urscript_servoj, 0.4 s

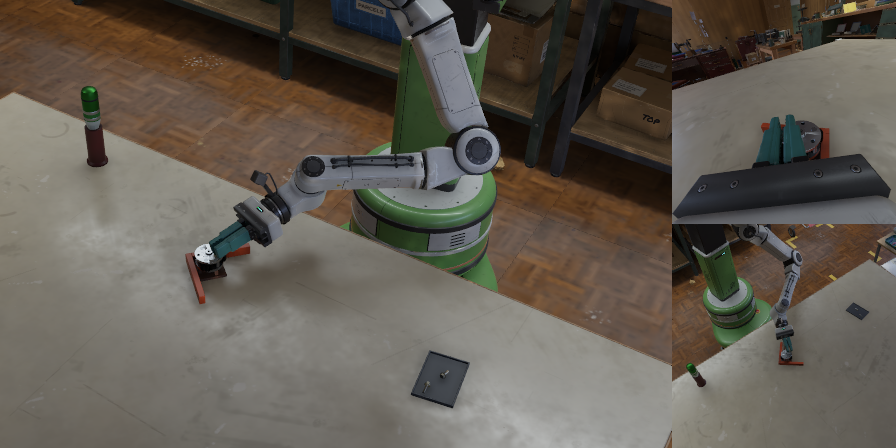R joints -70 42 121 116 27 -33 115, 786 -192 70, 84 -49 -24, -51 -86 0, 8. Torso joints 452. Base. Camera 2115 514 1349, -73 -26 -63, -37 93 5
servoj([-1.2149, 0.7344, 2.1083, 2.0308, 0.4669, -0.5793, 2.0066])
rq_move(233)
set_torso([0.452])
set_base([0.000, 0.000, 0.0000])

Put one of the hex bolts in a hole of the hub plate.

servoj([-1.2127, 0.7333, 2.1068, 2.0287, 0.4666, -0.5779, 2.0062])
rq_move(193)
